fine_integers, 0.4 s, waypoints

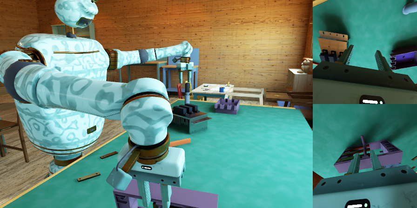R 633 -378 156, -3 23 -97, -99 -11 0, 30. L 347 711 240, 0 0 -100, 49 87 0, 62. Base. Camera 798 -733 445, -40 88 -23, 91 41 -1
63288,-37800,15593,-22143,19853,2669,2955,34723,71071,23970,8033,30361,-2,6227,0,0,0

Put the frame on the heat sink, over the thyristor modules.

63409,-37218,13208,-22142,19854,2670,2955,34712,71086,23963,8034,30360,31,6228,11,-22,-1
